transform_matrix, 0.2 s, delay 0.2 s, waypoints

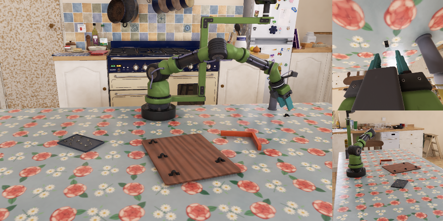R 61 618 57, -11 52 -85, -98 -22 0, 44. Camera 1259 -83 433, -95 9 -31, 9 100 1
matrix: 0.186 -0.976 -0.114 0.061 -0.829 -0.218 0.515 0.618 -0.527 -0.001 -0.850 0.057; gripper: 0.044

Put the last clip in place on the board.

matrix: 0.184 -0.976 -0.115 0.061 -0.828 -0.217 0.516 0.618 -0.529 0.000 -0.849 0.053
